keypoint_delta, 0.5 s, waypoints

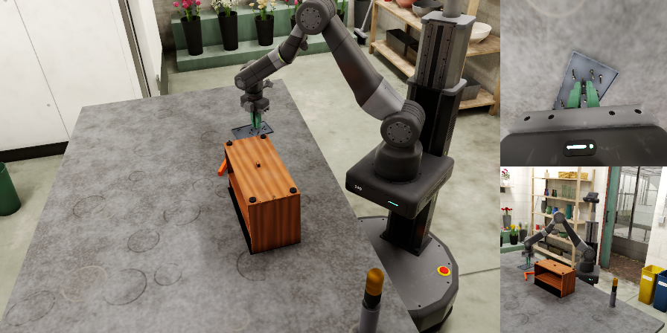R -42 842 1443, -1 100 1, 77 1 -64, 10. Base. Camera 867, -5 59 81, 100 8 0

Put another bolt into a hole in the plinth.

R497508499 B500500500
